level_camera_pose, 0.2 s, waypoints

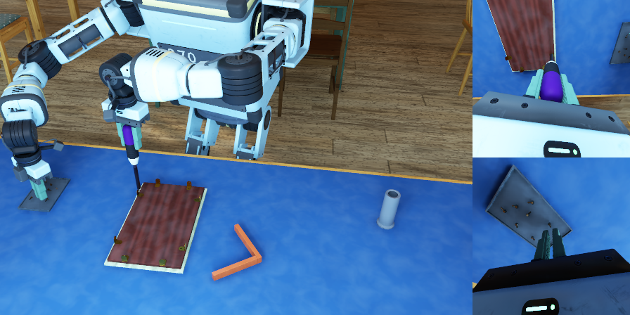R -564 842 987, 0 100 -1, 80 -1 -60, 7. L -282 671 998, 1 100 1, -91 0 41, 32. Base. Camera 878, 0 59 81, 100 0 0
R359710497500600499580499440007 L429668499501600501409500541032 B500500500

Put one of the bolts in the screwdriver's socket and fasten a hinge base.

R359710497500600499580499440009 L429668500501600501409500541000
